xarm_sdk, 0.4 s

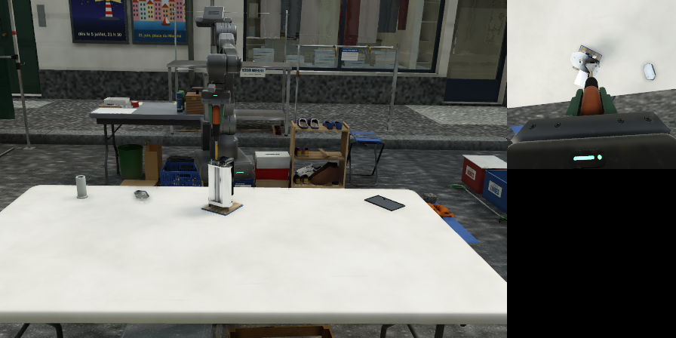R 480 -114 1129, -1 0 -100, -27 -96 0, 30. Base. Camera 2268 -432 1518, -92 25 -31, 25 97 2
arm.set_servo_cartesian([479.9, -113.8, 1128.6, -179.9, 0.5, -15.8])
arm.set_gripper_position(231)
base.move(0.0, 0.0, 0.0)

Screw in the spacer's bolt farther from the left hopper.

arm.set_servo_cartesian([479.3, -113.5, 1119.2, -179.8, 0.5, -15.8])
arm.set_gripper_position(4)
base.move(0.1, 0.2, 0.0)
